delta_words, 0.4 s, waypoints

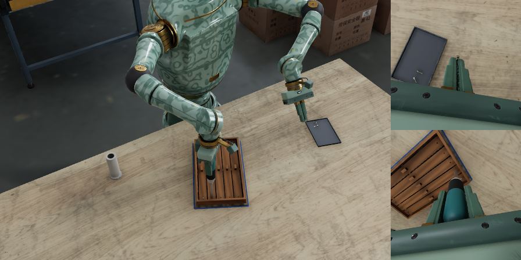R -12 1190 1053, 0 100 -1, -33 0 -94, 31. L 353 1276 1366, 24 80 -55, -94 4 -35, 2. Base. Camera 1374, -4 69 72, 100 5 0

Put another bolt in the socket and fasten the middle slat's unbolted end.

R left 1 down 5 tipaway 0 close 31 L left 93 up 2 near 52 tipnear 27 ccw 2 tipright 9 open 1 B500500500
